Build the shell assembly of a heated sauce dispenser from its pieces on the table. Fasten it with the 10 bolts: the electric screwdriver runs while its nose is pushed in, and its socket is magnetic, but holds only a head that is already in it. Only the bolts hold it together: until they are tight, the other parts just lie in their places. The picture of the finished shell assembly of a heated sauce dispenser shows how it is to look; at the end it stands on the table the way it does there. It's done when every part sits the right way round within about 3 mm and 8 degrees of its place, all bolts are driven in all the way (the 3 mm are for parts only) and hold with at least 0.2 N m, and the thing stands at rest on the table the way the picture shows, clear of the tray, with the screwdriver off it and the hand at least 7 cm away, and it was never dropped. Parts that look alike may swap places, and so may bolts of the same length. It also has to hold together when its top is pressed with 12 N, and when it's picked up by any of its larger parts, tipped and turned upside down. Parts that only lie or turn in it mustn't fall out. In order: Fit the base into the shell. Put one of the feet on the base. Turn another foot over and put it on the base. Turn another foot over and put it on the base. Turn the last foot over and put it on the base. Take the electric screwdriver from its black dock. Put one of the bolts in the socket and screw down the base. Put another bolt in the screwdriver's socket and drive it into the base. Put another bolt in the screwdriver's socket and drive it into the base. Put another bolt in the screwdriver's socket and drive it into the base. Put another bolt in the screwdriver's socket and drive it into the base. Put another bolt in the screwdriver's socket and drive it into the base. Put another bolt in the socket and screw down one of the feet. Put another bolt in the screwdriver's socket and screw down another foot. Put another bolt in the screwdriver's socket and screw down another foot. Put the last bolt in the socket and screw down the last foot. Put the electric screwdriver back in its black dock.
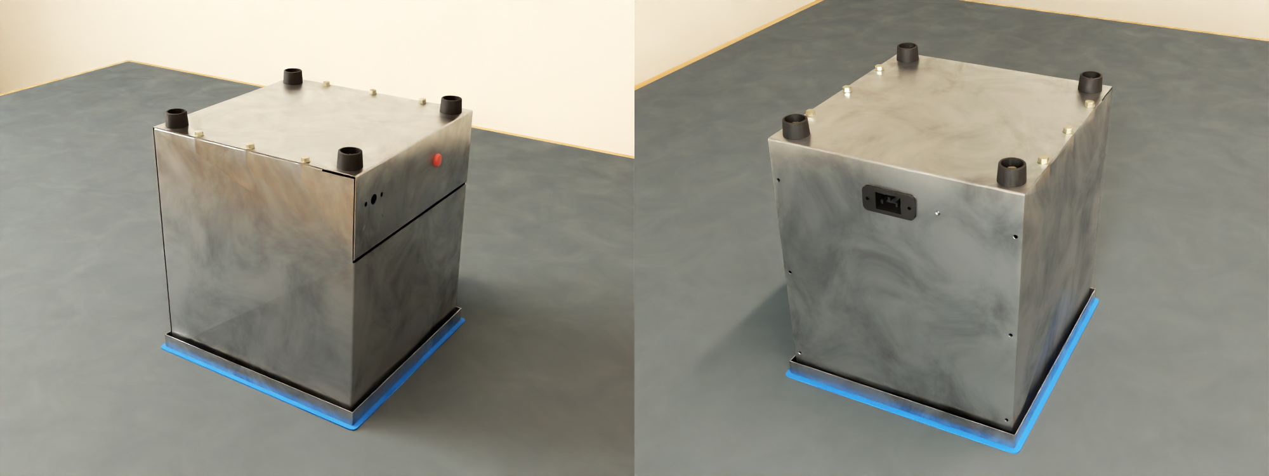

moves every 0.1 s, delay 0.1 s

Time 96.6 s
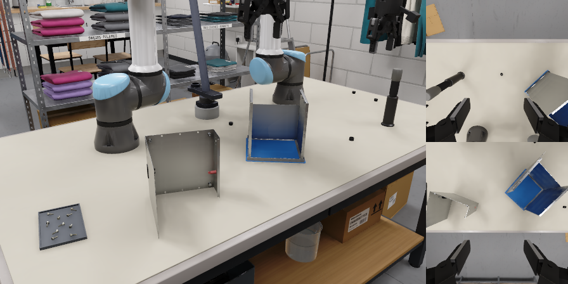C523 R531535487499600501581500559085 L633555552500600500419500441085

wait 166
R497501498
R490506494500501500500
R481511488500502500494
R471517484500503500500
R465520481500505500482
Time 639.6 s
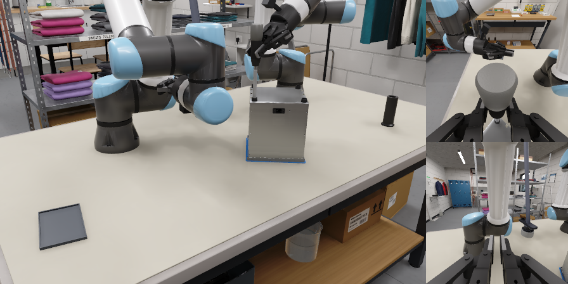C523 R474564497464506593593500536010 L530548518434557452441500581029

L500503500
hold
hold
L500503500
hold
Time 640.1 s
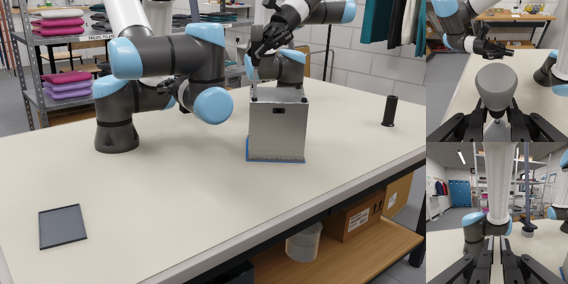C523 R474564497464506593593500536010 L530548518434557452441500581029

hold
hold
hold
L500503500
hold
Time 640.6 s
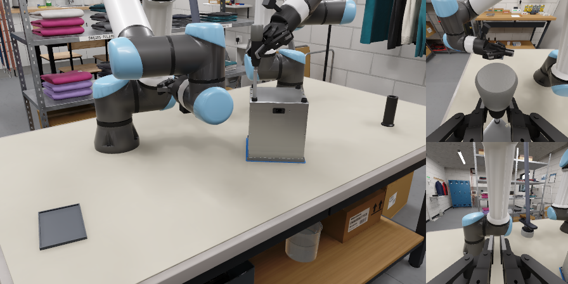C523 R474564497464506593593500536010 L530548519434557452441500581029

hold
hold
hold
hold
hold
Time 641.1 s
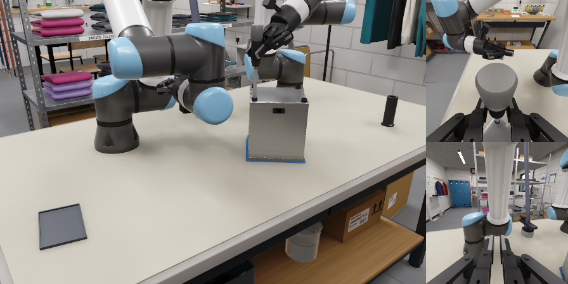C523 R474564497464506593593500536010 L530549519434557451441500581029

hold
hold
hold
hold
hold
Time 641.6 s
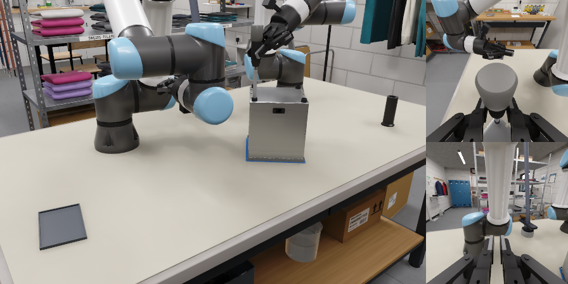C523 R474564497464506593593500536010 L530549519434557451441500581029

L500503500
hold
L500503499
hold
L500503500
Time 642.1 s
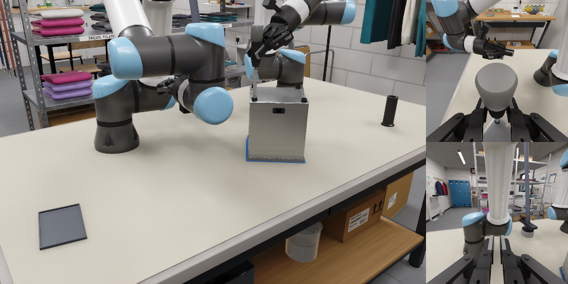C523 R474564497464506593593500536010 L530549519434557452441500581029

L500503500
hold
L500503499
hold
hold
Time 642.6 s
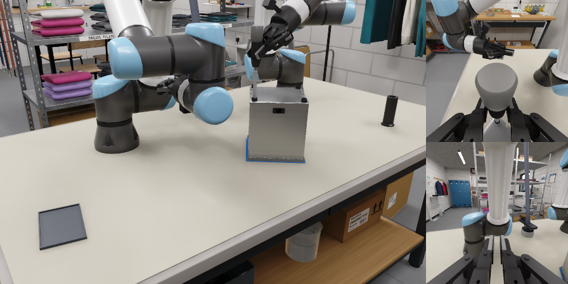C523 R474564497464506593593500536010 L530549518434557452441500581029

L500504500
hold
hold
hold
L499502500
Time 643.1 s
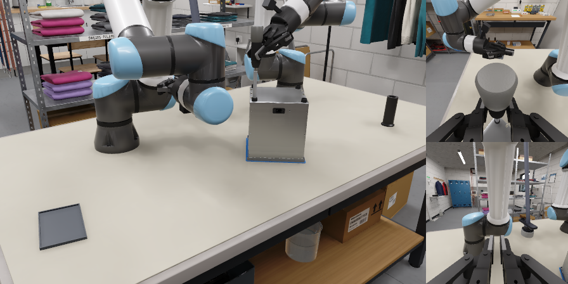C523 R474564497464506593593500536010 L530549519433557452441500581029

hold
L499503500
hold
hold
hold
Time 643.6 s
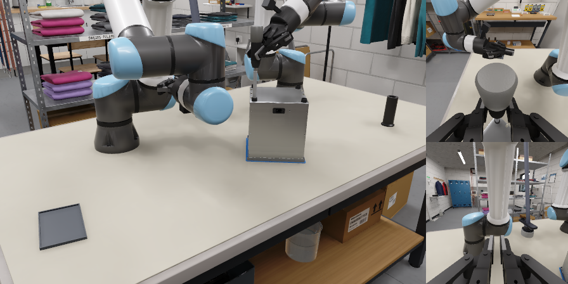C523 R474564497464506593593500536010 L530549519434557451440500580029

hold
hold
hold
hold
hold
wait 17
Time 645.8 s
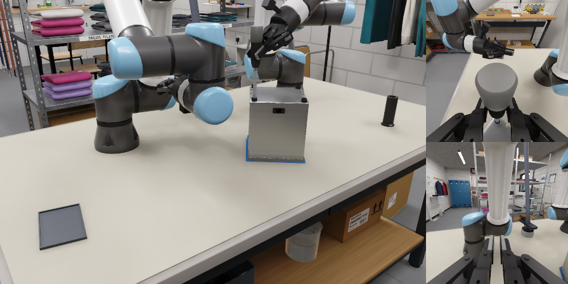C523 R474564497464506593593500536010 L530549519434557451441500581029

hold
hold
hold
hold
hold
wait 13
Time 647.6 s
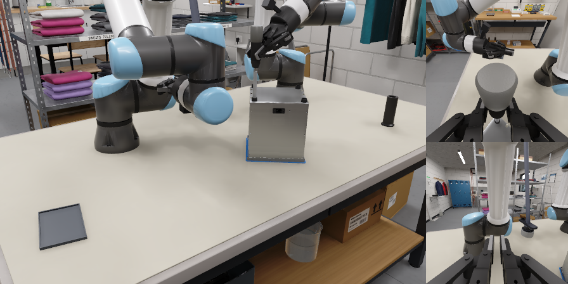C523 R474564497464506593593500536010 L530549519434557451441500581029

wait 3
L500502500
L503494501
L507485503
L520481511501499499500
L535483519
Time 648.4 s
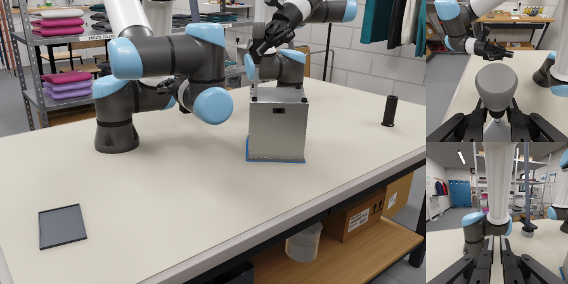C523 R474564497464506593593500536010 L532546520433557451441499581029

L543489523500498499500
L545494524500498500500
L545497525500497500500
L545499526500497500500
L545499526501497499500
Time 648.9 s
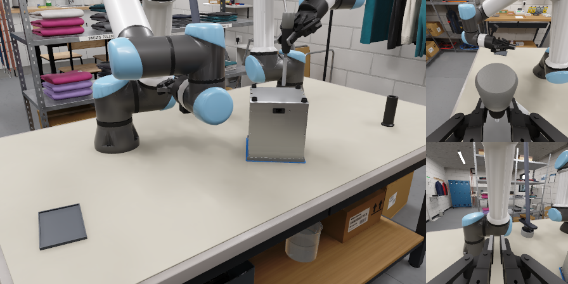C523 R474564497464506593593500536010 L555542532436556448437501578029

L546499526501497499500
L545499525501497500500
L546499524501497500500
L545500524501496499500
L546502525500496499500
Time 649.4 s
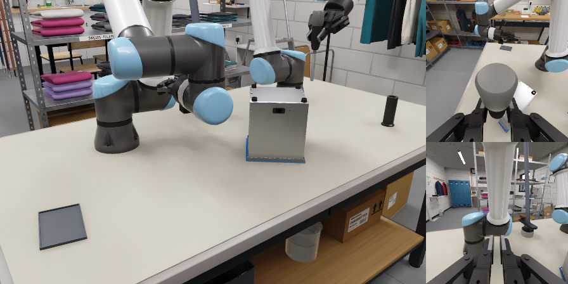C523 R474564497464506593593500536010 L580542546440557444432500573029

L546504525500496500500
L546505525501496500500
L546506525501497500500
L547505524501497500500
L546506523501496500500
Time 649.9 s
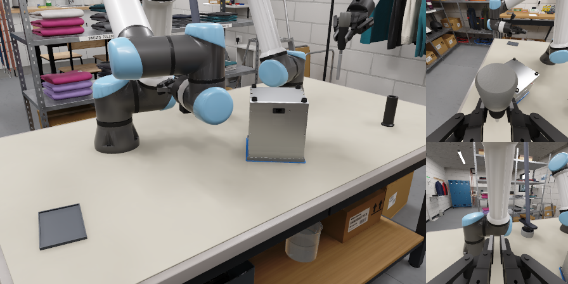C523 R474564497464506593593500536010 L605544559444556439427501568029

L545508523500496499500
L545510524500496500500
L546511523501497500500
L546511524501497500500
L545510524500497500500
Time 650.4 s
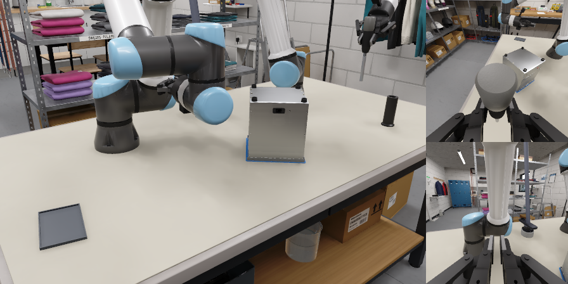C523 R474564497464506593593500536010 L629549572449557435422501562029

L545510525500497500500
L546512526500497500500
L547513525500497500500
L546514524500497500500
L543519522
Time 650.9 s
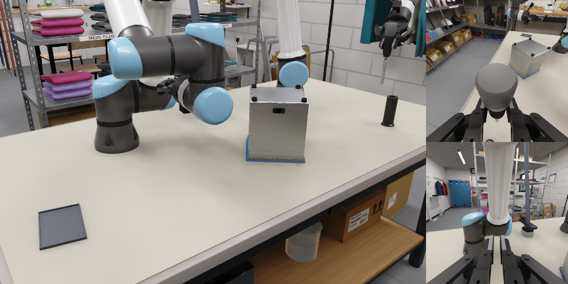C523 R474564497464506593593500536010 L654555585453556432418501558029

L539525520500498500500
L527532514
L514536508
L504536503
L500534501
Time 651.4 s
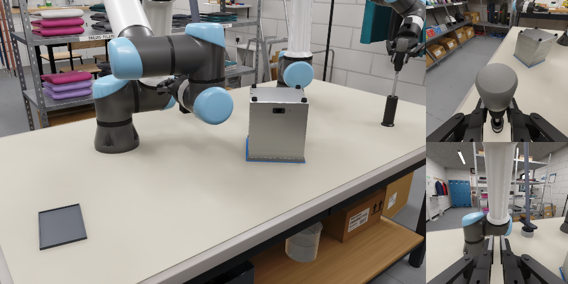C523 R474564497464506593593500536010 L668571592454556431417501556029

L499530500501499499500
L500528501
L500525501
L500522500
L499518499
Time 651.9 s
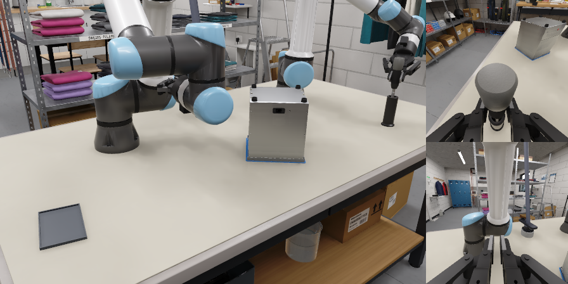C523 R474564497464506593593500536010 L668587593454556431417501556029

L500515499
L500511500
L500509500
L501507499
L501506499
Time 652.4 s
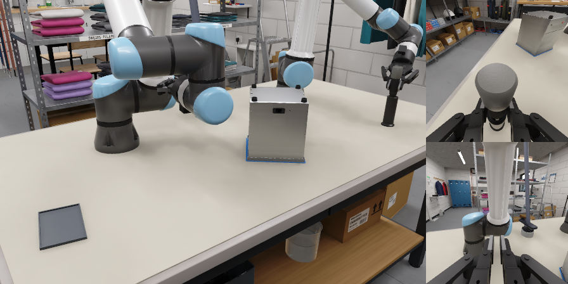C523 R474564497464506593593500536010 L668594592455557431417501556029

L500504500
hold
L499501500
L499501500
hold
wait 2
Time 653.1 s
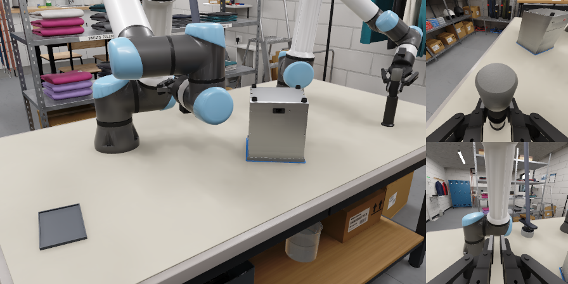C523 R474564497464506593593500536010 L668596592455557431417501556029

hold
L499501499500500500521
hold
L500500499
hold
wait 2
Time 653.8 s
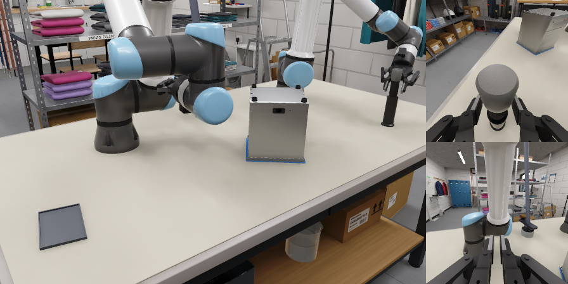C523 R474564497464506593593500536010 L668596592455557431417501556050

L500500500500500500505
L500500501
L501499502
L503496504
L505493507
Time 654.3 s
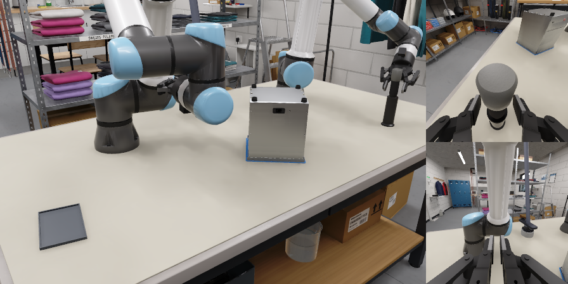C523 R474564497464506593593500536010 L668595593455557431417501556055

L508489513
L512484519
L513483521
L513484519
L511488516
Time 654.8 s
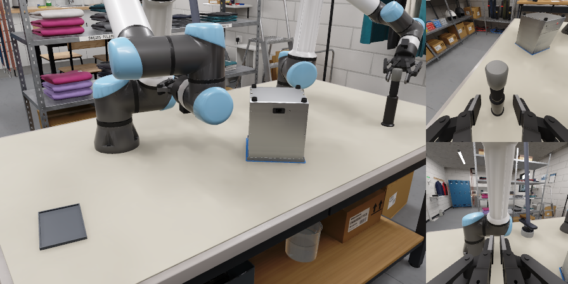C523 R474564497464506593593500536010 L674588601455557431417501555055

L510491515
L507495510
hold
hold
hold
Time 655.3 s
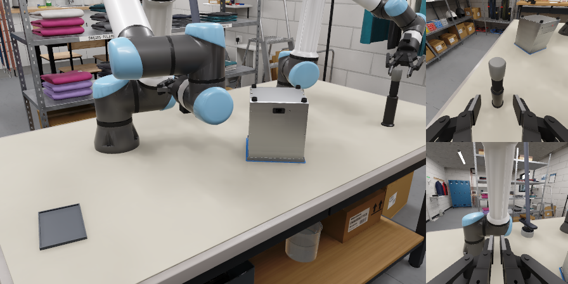C523 R474564497464506593593500536010 L677585607455557431417501555055

hold
hold
hold
hold
hold
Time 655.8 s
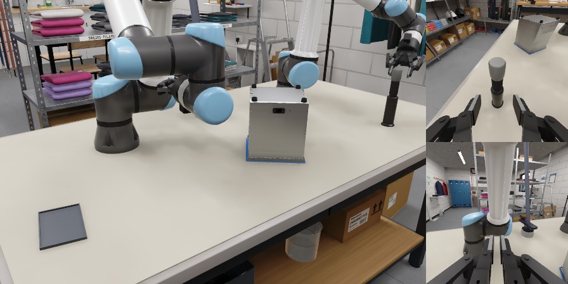C523 R474564497464506593593500536010 L677585606455557431417501556055

hold
hold
hold
hold
hold
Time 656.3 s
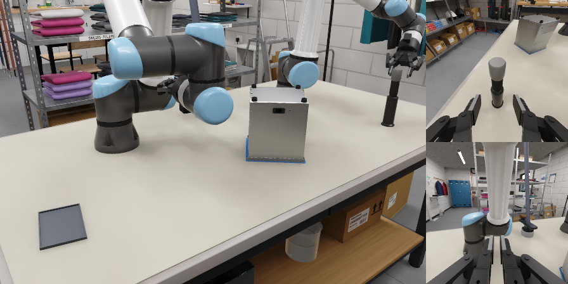C523 R474564497464506593593500536010 L677585606455557431417501556055

done
